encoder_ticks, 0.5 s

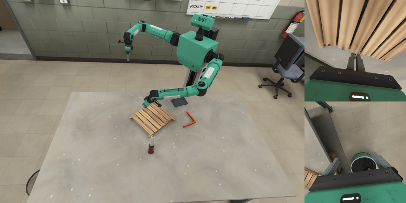R joints 109 68 -100 99 -82 96 -105, 558 -442 252, -1 0 -100, -69 -73 0, 106. L joints 82 18 -93 57 103 -64 -46, 765 48 65, 7 -40 -92, 99 17 0, 6. Torso joints 572. Base. Camera 1427 715 1127, -51 -46 -73, -72 69 8
3283,2822,910,3178,1115,3139,848,106,2977,2247,995,2695,3220,1325,1528,6,572,0,0,2048

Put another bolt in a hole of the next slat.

3283,2822,910,3178,1115,3139,848,106,2974,2249,994,2698,3218,1327,1529,0,572,0,0,2048
